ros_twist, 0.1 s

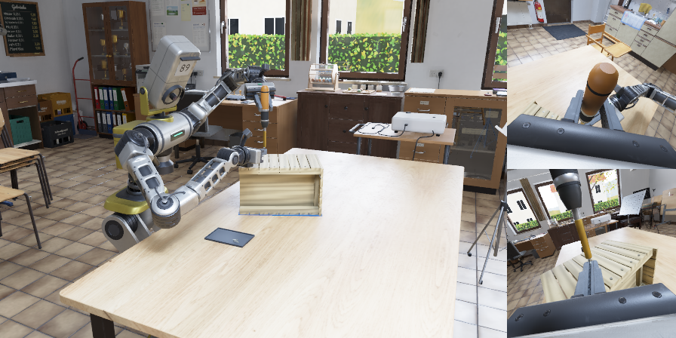R 435 50 254, 33 94 -11, 94 -33 -1, 2. L 443 54 421, 43 -74 -51, -87 -50 0, 30. Base. Camera 846 -1460 662, -27 92 -29, 96 28 0

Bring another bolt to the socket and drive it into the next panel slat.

right_twist: {linear: {x: 0.000, y: 0.000, z: 0.000}, angular: {x: 0.00, y: 0.00, z: 0.00}}
right_gripper: {position: 0.000}
left_twist: {linear: {x: 0.000, y: -0.002, z: -0.018}, angular: {x: 0.00, y: 0.00, z: 0.00}}
left_gripper: {position: 0.000}
cmd_vel: {linear: {x: 0.000, y: 0.000}, angular: {z: 0.00}}
